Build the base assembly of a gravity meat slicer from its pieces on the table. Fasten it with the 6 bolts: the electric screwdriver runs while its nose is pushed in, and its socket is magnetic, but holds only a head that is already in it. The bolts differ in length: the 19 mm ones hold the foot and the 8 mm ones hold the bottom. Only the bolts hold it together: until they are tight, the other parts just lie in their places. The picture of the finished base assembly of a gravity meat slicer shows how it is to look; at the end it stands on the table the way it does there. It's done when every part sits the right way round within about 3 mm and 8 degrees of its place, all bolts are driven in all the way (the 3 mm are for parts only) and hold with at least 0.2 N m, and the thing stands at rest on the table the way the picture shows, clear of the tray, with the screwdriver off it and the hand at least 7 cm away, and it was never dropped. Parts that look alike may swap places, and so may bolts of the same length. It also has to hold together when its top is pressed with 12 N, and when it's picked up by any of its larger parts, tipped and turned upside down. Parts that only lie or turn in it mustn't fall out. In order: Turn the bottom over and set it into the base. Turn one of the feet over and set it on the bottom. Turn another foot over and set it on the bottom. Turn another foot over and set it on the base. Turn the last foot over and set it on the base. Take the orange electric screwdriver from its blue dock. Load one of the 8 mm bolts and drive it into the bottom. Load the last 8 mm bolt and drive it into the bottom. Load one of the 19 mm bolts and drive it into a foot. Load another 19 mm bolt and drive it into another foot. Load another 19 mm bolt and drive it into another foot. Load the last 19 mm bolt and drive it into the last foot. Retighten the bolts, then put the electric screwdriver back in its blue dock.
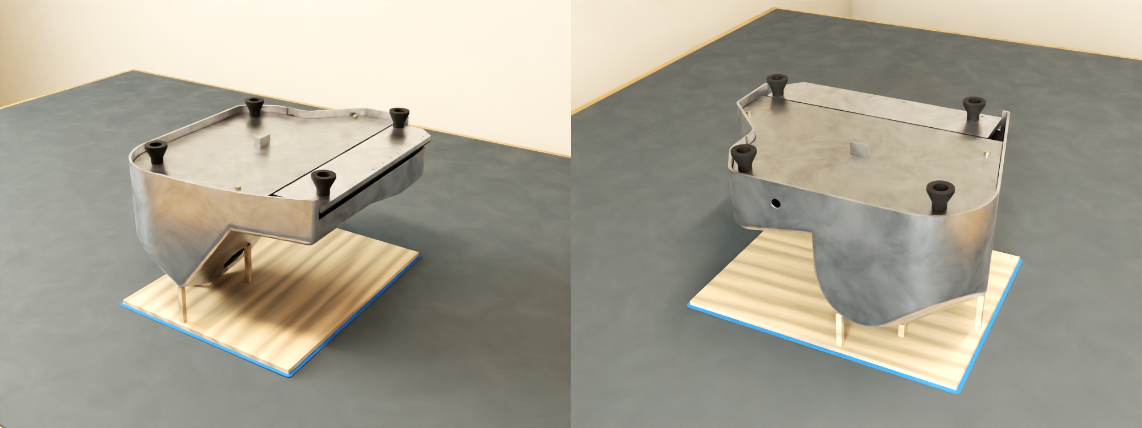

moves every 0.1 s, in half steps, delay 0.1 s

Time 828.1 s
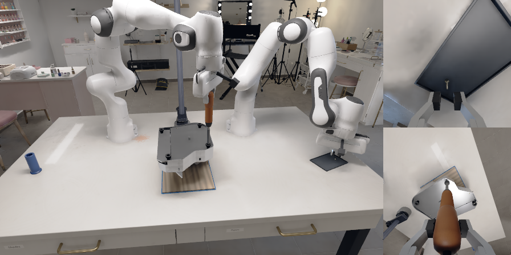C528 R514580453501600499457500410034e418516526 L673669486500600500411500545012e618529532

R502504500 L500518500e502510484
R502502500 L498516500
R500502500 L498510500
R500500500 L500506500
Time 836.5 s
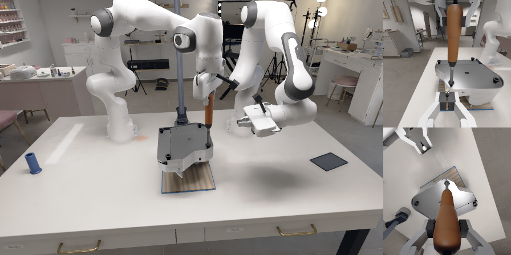C528 R513581453501600499457500410034e418516525 L540602450401511493493500600002e581512539

hold
hold
hold
hold
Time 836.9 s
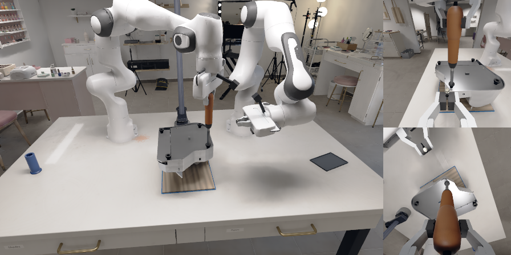C528 R513581453501600499457500410034e418516525 L540602450401511493492500600002e581512539

hold
hold
hold
hold
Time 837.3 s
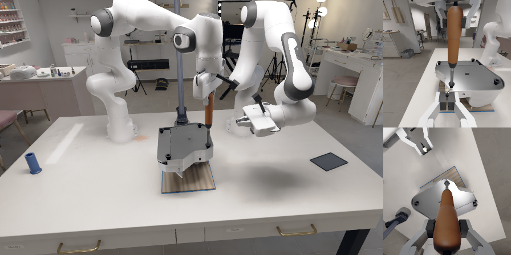C528 R513581453501600499457500410034e418516525 L540602450401511492492500600002e581512539

hold
hold
hold
hold
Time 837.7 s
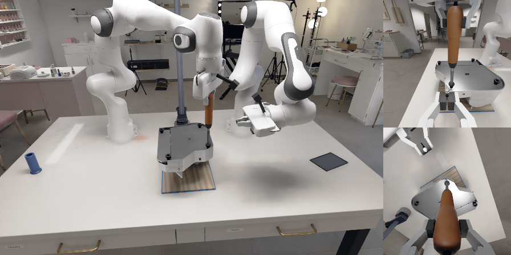C528 R513581453501600499457500410034e418516525 L540602450401511492492500600002e581512539

hold
hold
hold
hold
